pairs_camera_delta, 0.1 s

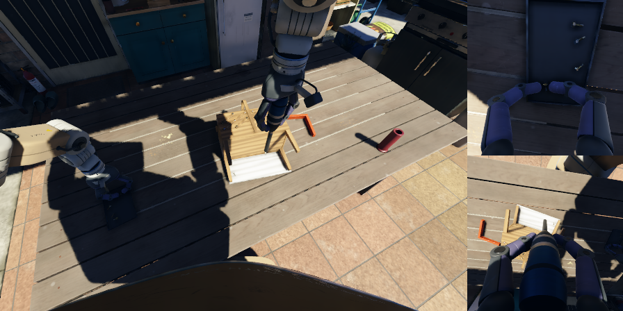R 96 -77 473, -1 57 82, -87 41 -29, 22, tips 0 -21 145, 0 18 146. L -418 145 729, 13 66 74, -82 49 -30, 11, tips 0 14 130, 0 -13 130. Base. Head 0 55. Camera 686, 0 -57 -82

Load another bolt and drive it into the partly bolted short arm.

R: position x=+0 y=-1 z=-1 grip=-15 thumb thumb_x=+0 thumb_y=+22 thumb_z=-10 index index_x=+0 index_y=-29 index_z=-14 | L: position x=-2 y=-3 z=+3 grip=-3 thumb thumb_x=+0 thumb_y=-2 thumb_z=+0 index index_x=+0 index_y=+2 index_z=-1 | base forward=+0 left=+0 turn_left=+0.0
